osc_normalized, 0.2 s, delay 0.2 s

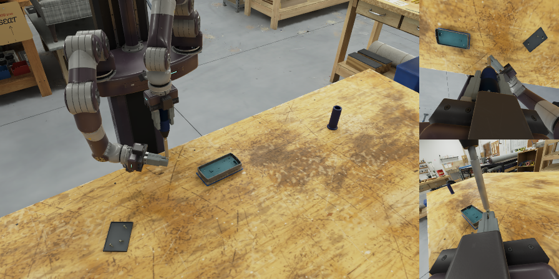R 407 -110 899, 61 78 -15, 79 -61 -1, 3. L 416 -100 1078, 0 -1 -100, 0 -100 1, 37. Base. Camera 1256 -453 1767, -65 41 -65, 53 85 0

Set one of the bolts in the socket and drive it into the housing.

[0.006, 0.000, 0.012, 0.000, 0.000, 0.000, 1.00, 0.000, 0.000, 0.000, 0.000, 0.000, 0.000, 0.42, 0.000, 0.000, 0.000]
